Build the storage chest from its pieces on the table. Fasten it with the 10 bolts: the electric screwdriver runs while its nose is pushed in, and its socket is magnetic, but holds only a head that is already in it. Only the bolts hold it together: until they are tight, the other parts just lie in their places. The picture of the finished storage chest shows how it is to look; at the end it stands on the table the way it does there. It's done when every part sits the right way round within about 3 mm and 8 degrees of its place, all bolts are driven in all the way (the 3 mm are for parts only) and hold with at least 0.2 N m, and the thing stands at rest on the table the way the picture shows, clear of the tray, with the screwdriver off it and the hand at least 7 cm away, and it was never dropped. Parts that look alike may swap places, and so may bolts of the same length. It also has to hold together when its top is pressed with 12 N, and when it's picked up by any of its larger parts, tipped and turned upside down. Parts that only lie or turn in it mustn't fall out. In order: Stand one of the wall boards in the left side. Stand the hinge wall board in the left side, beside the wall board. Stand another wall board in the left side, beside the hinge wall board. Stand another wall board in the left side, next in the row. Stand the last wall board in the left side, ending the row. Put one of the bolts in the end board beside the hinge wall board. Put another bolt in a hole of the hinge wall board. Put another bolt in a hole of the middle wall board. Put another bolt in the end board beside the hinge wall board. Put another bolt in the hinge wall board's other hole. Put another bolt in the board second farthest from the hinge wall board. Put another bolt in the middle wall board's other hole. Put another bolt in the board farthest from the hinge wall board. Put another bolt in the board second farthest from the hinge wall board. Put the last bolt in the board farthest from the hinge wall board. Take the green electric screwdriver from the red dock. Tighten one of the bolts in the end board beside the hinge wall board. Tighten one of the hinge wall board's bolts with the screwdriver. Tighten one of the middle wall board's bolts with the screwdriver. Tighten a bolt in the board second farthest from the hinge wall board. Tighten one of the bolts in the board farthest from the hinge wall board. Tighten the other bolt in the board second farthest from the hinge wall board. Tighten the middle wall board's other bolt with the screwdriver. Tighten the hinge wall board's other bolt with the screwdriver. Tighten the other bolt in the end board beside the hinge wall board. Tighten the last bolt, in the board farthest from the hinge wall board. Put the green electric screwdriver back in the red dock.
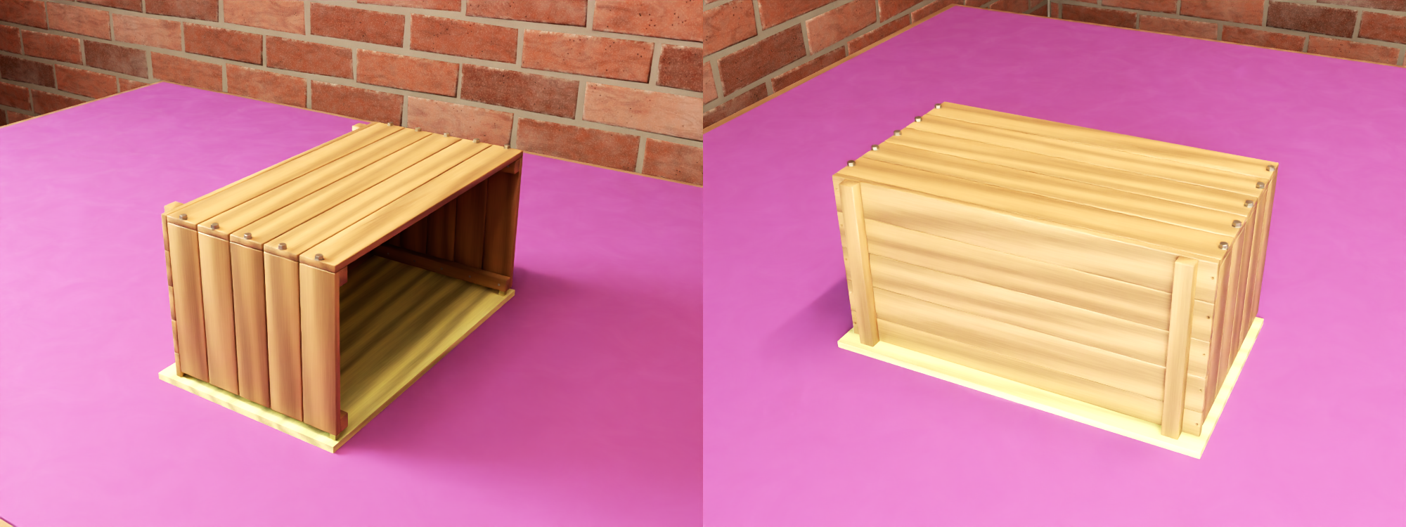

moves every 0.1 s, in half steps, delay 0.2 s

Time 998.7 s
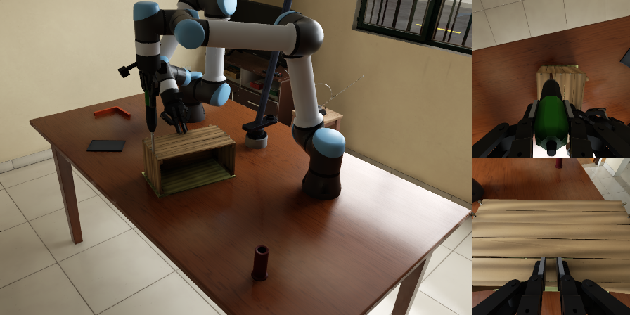C529 R454676607536570439414500449014 L433631566499600500449500586033

hold
L499508498
L498508496
hold
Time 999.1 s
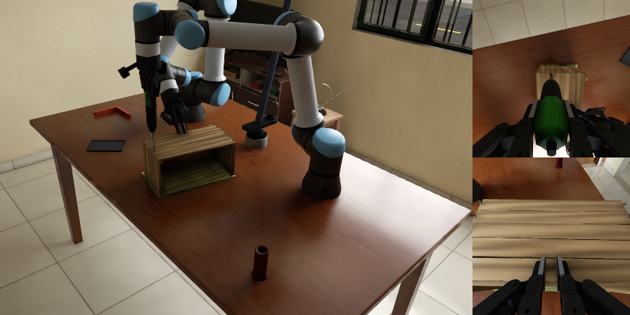C529 R454676607536570439414500449014 L434632567500600501449499586033

L501508502
hold
L500506500
hold
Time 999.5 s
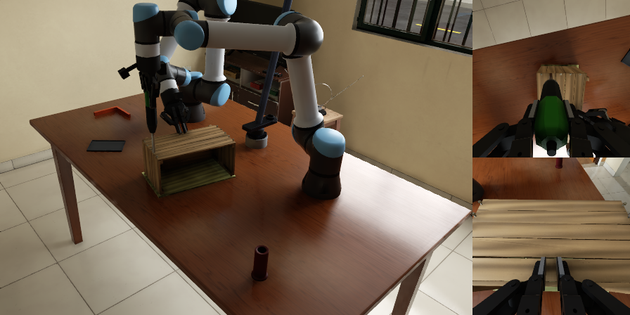C529 R454676607536570439414500449014 L433632566500600500449500586033

L498508501
L498508501
hold
hold
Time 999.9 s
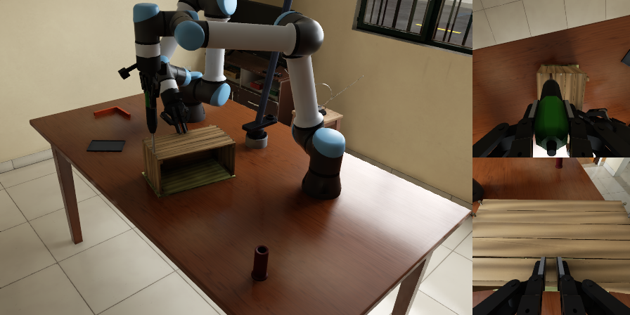C529 R454676607536570439414500449014 L433632567500600500449500586033

L500508500
hold
hold
L499508498
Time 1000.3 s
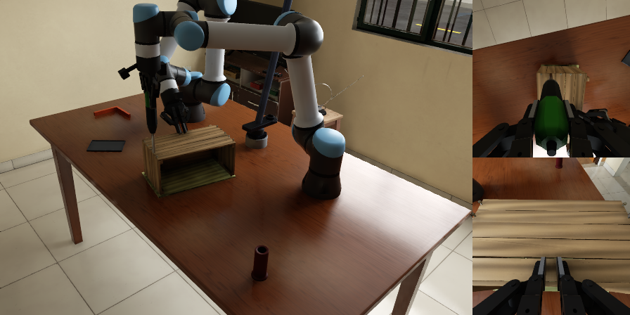C529 R454676607536570439414500449014 L433633567500600500449500586033

hold
hold
hold
L498508501
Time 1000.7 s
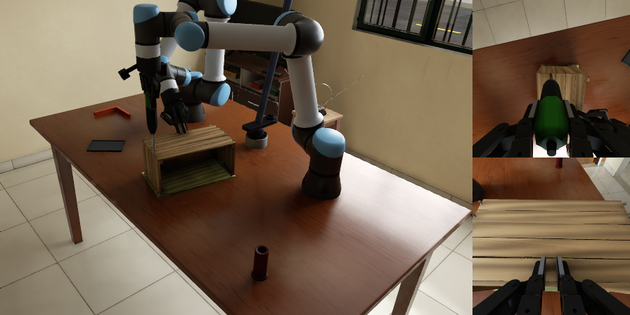C529 R454676607536570439414500449014 L433633566500600500449500586033

hold
hold
hold
hold
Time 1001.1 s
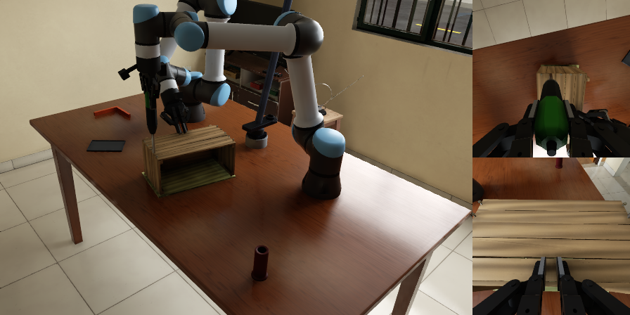C529 R454676607536570439414500449014 L433633566500600500449500586033

L500508500
hold
hold
hold
